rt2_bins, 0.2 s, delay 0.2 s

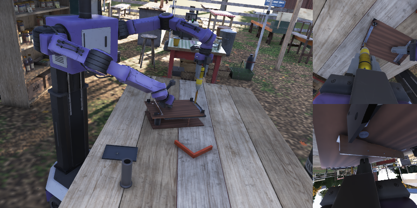R 489 197 92, -2 74 -67, -100 -3 0, 2. L 579 351 258, 1 -1 -100, -48 -88 0, 34. Base. Camera 1014 -883 685, -44 78 -45, 84 53 10

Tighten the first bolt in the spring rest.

0 128 128 128 128 128 128 255 128 128 133 128 128 128 254 128 128 128
